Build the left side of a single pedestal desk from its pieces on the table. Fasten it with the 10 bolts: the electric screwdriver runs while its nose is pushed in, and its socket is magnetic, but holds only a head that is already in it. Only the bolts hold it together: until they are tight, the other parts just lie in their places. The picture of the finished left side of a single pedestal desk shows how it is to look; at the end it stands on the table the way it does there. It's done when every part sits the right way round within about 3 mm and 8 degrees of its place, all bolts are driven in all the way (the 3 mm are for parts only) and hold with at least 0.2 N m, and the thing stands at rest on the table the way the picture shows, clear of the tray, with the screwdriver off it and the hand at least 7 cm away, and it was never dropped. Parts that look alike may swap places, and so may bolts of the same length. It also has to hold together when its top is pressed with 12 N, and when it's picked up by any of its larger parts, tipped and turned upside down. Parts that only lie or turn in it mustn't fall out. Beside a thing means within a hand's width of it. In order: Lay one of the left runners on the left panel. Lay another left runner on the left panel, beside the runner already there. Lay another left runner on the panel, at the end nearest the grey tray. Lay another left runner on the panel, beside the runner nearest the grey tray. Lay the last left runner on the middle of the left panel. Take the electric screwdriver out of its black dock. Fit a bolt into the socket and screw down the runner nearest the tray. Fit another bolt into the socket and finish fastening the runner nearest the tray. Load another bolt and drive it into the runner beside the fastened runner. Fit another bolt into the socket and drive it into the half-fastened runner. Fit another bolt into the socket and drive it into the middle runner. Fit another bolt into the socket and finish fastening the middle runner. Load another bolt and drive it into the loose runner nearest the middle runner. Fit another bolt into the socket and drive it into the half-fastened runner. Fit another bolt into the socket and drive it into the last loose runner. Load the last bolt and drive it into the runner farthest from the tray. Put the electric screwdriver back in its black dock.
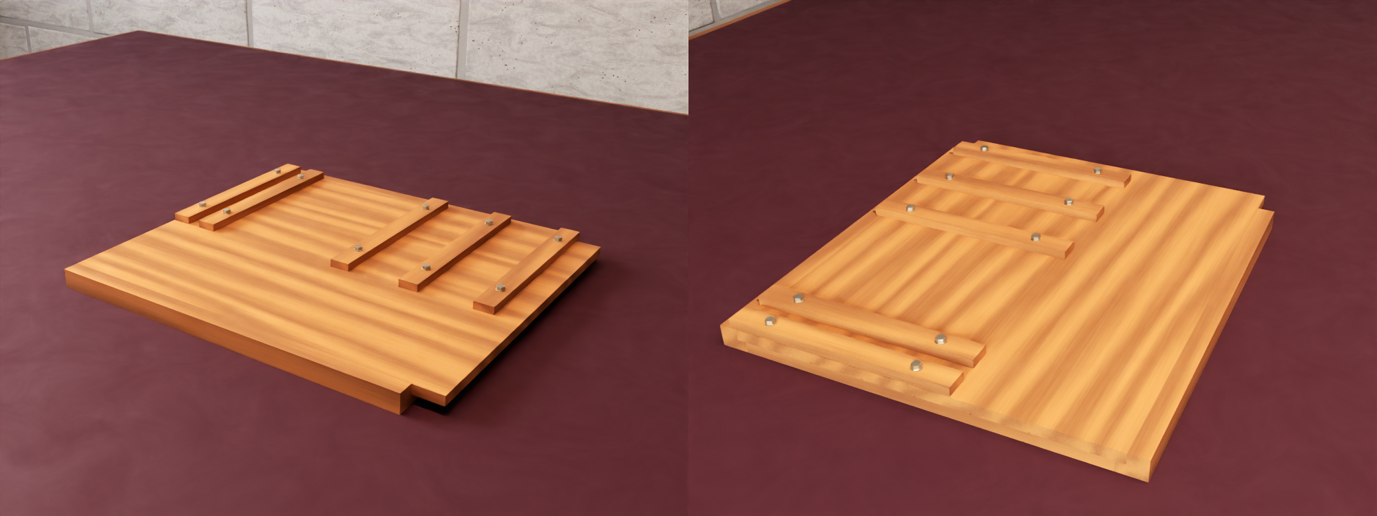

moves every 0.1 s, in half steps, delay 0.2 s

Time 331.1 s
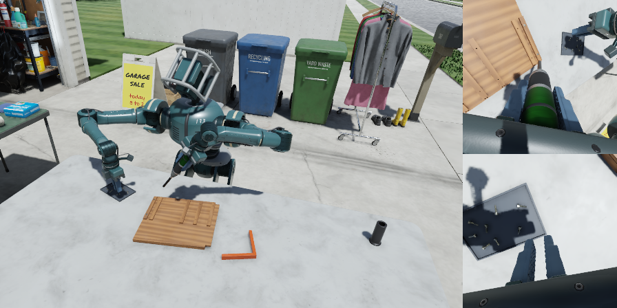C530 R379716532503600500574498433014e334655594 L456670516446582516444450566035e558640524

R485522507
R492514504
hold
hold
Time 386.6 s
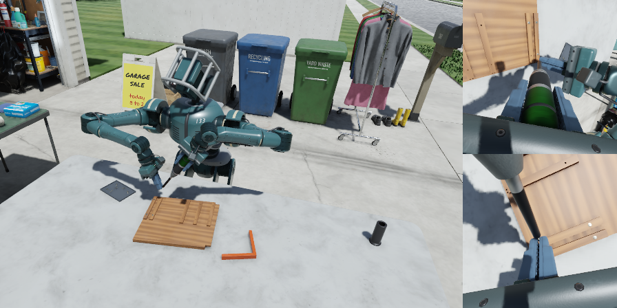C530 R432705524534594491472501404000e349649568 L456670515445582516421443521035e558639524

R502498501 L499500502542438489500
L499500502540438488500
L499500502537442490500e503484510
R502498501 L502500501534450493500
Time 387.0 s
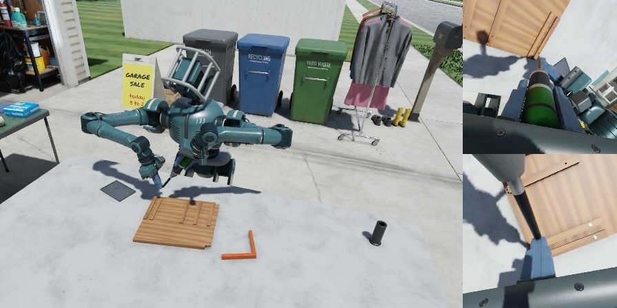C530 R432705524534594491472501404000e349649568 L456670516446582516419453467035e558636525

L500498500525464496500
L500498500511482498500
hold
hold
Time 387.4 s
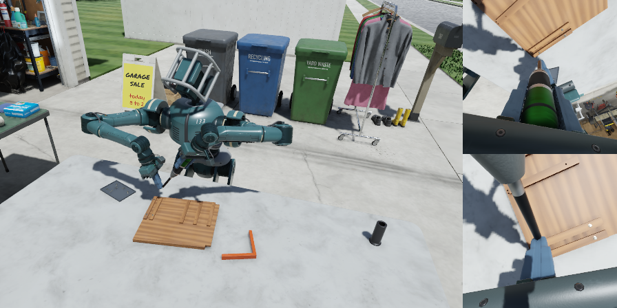C530 R432704524534594491472501404000e349649568 L457671516446582517429465439035e558634526

hold
hold
R500502500500500500514
R500502500500500500512
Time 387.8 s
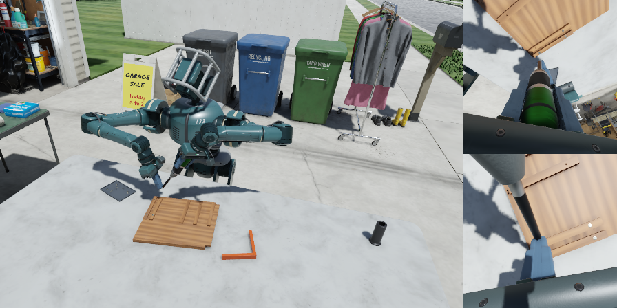C530 R432704524534594491472501404000e349649568 L457671516445582516429465438035e558634526

hold
hold
R499500502
R499498502
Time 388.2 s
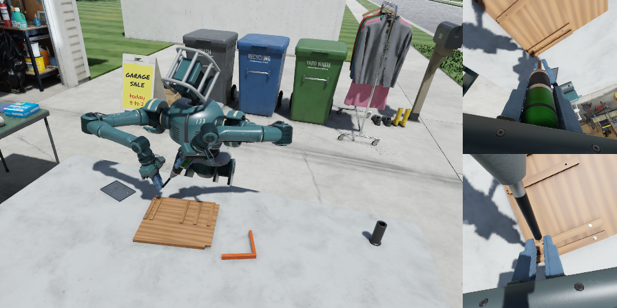C530 R432705524534594491472501404012e349649568 L457671516445582516429465439035e558634526

R499496502
R496496501
R491498501
R489502502
R488504504
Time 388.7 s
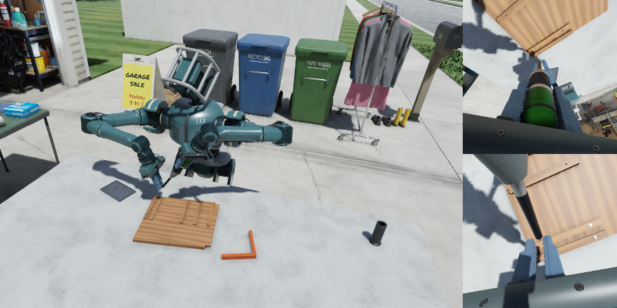C530 R431704524534594491472501404012e349649568 L457671516445582516429465439035e558634526

R490508503
R492510504
R495506502
hold
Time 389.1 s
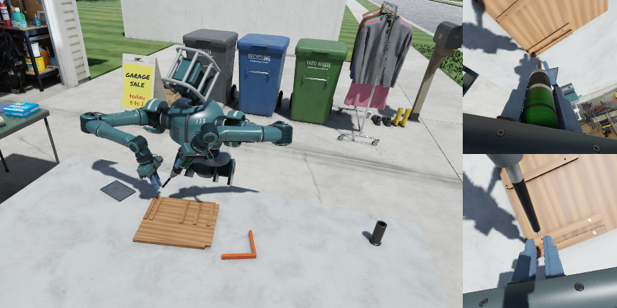C530 R429705525534594490472500404012e347650570 L457671516445582516429465439035e558634526

hold
hold
hold
R500500500
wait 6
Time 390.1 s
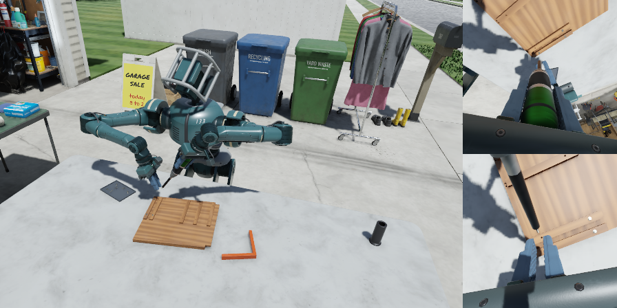C530 R429706525534594491472501404012e347650570 L457671516445582516429465439035e558634526

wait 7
L503496499
L504492499
R498498499 L502486501496504499500
R497494501 L496484501493508496500
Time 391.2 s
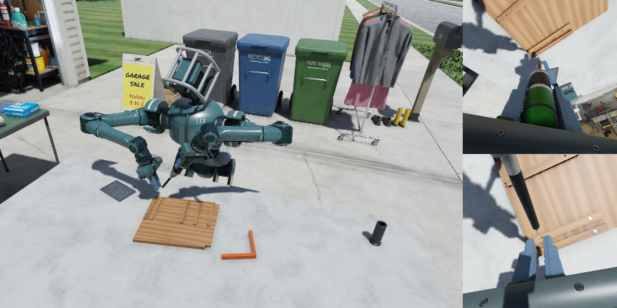C530 R429706525534594491472501404012e347650570 L457670516445582516429465439035e559634526

R496488501501498498500 L481486506487516487500
R494486498499496496500 L466490512482524479500
R495492490500490487500 L445494519474534470500e400442478
R498502480501482477488 L429498522470542464500
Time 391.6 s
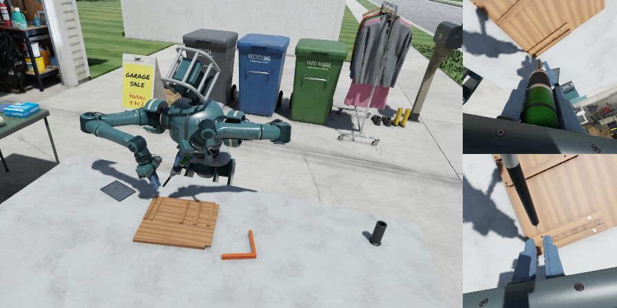C530 R428704525535593491473501404012e346650571 L455668517453587515422466448035e551628524

R500518468500474464500 L419506525472546463500
R503532461499466453500 L419510525477546462500
R505544455497464448500 L431512523482540466500e365474511
R507550456494466449500 L446512515488532475500
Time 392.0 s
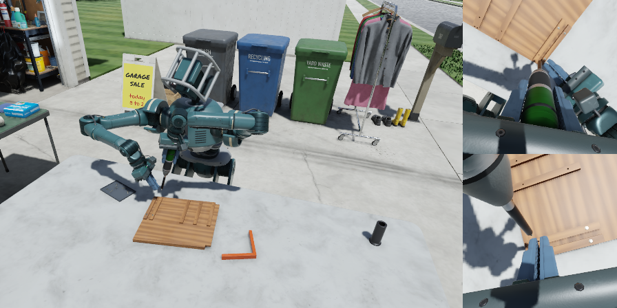C530 R428706520554584498488505401000e344661573 L439668521481598507403483480035e520618521

R506552464493472459500 L468512508493520485500
R505546474495482471500 L486510504496510492500
R503536486497490484500 L497506501
R502530494
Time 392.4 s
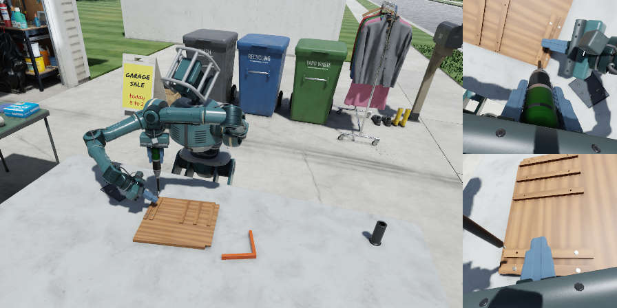C530 R429716512577562511513502401000e349677570 L429671524499600500400499502035e504616523

R501522498
R500514500
R499510502
R499512502
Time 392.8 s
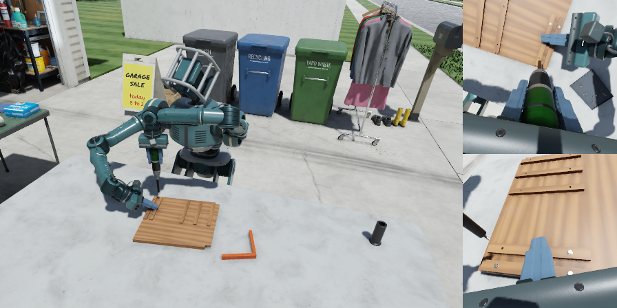C530 R429721510580558513516501401000e351680569 L429672524500600500400500502035e504616523

hold
R497512501
hold
hold
hold
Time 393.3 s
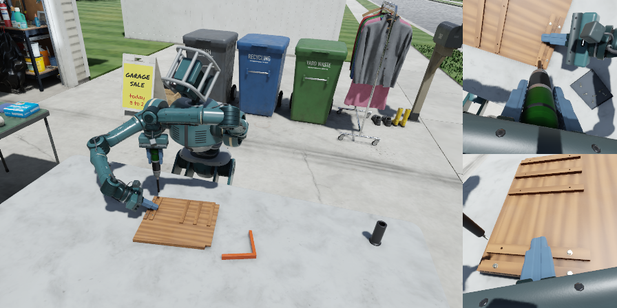C530 R429721510581558513516500401000e351681569 L429672524500600500400500502035e504616523

hold
hold
hold
hold
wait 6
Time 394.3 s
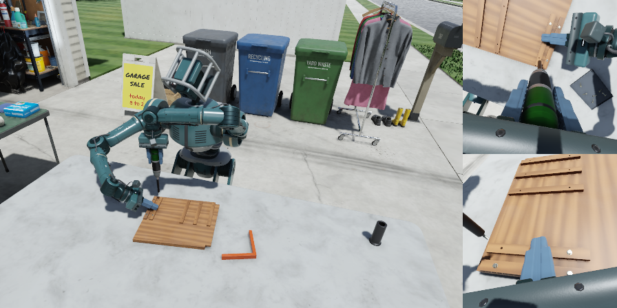C530 R429721510581558513516500401000e351681569 L429672524500600500400500502035e504616523

hold
hold
hold
hold
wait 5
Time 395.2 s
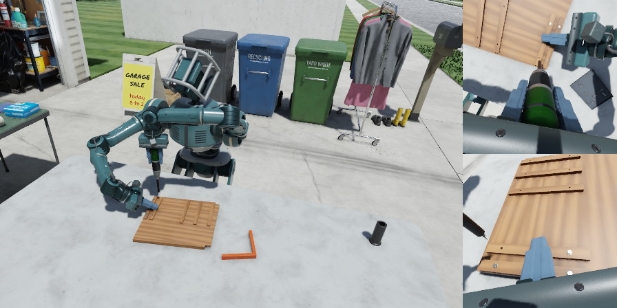C530 R429721510581558513516500401000e351681569 L429672524500600500400500502035e504616523

hold
hold
hold
hold
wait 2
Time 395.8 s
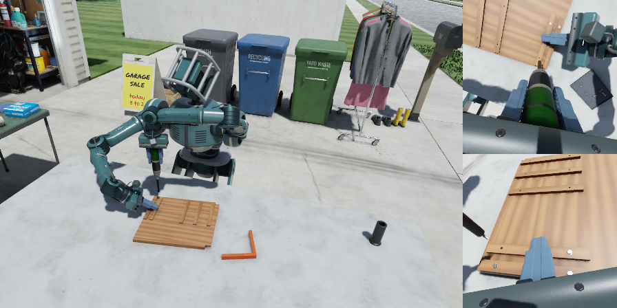C530 R429721510581558513515500401000e351681569 L429672524500600500400500502035e504616523

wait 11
L500504500
L500514500
L501522498
L501526498
L502526501
L501522503
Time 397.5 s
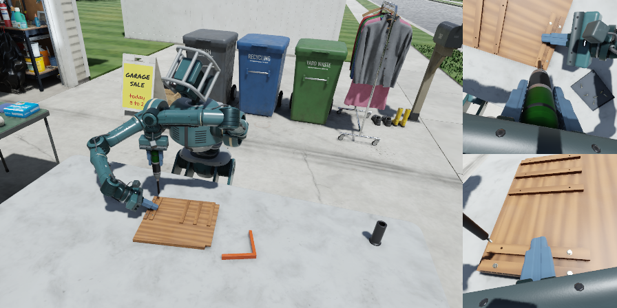C530 R429721510581558513515500401000e351681569 L429675524500600500400500502035e504618522

L500514500e500500500
L501510498
L501504498
hold
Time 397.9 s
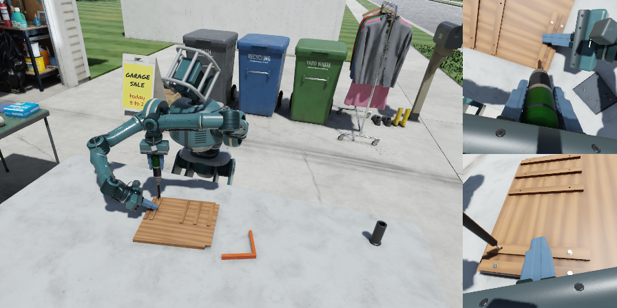C530 R429721510581558513516500401000e351681569 L430680524500600500400500502035e504619522

L498500499
hold
hold
L501500498
